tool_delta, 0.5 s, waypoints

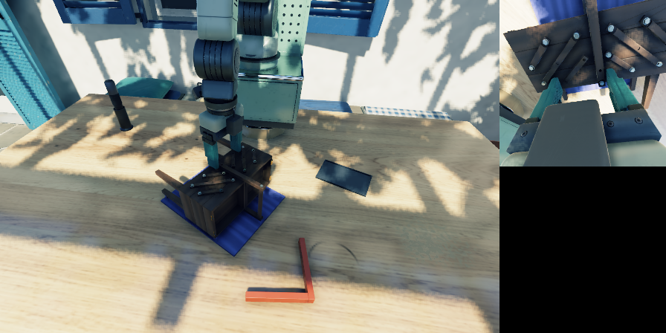R -57 365 461, 0 100 0, -61 0 -80, 73. Camera 502, 1 66 75, 100 -1 0

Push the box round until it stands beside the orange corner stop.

R500500507500500500500
